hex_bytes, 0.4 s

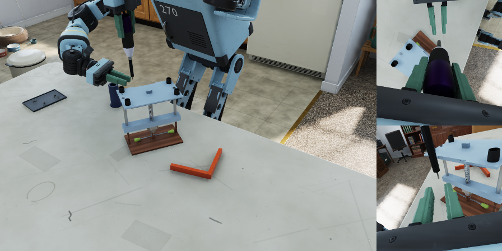R -226 588 1090, 93 19 -33, -33 0 -94, 19. L -199 407 1077, 0 100 1, 60 -1 80, 37. Base. Camera 762, -1 58 81, 100 1 0

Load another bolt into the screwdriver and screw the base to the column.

7A580D3D740C505969D4A65856063D80781A744FE5800800800
